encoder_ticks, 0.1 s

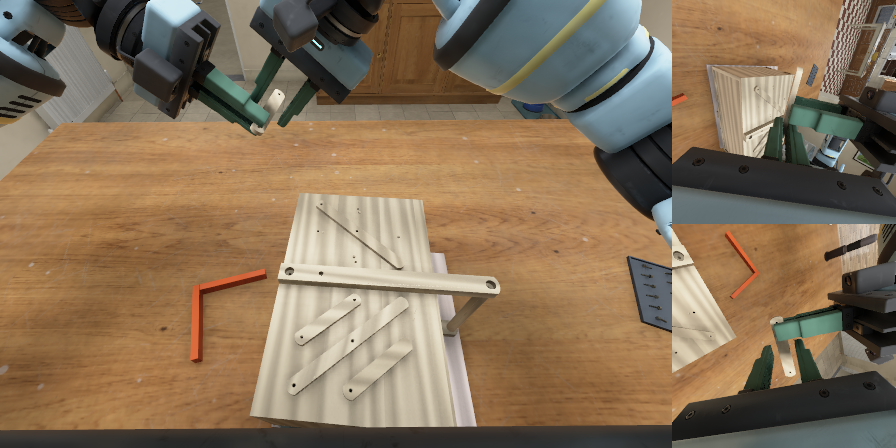R joints 120 14 -64 88 91 -77 85, 540 76 315, 14 61 -78, 15 77 62, 30. L joints 115 41 -64 92 -54 78 41, 515 95 310, -15 -77 -63, -14 -61 78, 6. Torso joints 362. Base. Camera 206 0 496, 62 0 -78, -1 -100 0
3414,2208,1320,3047,3078,1168,3017,30,3361,2519,1319,3100,1428,2934,2515,6,362,0,0,2048

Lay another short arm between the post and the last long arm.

3414,2207,1320,3047,3079,1168,3016,2,3361,2519,1319,3100,1428,2934,2515,0,362,0,0,2048
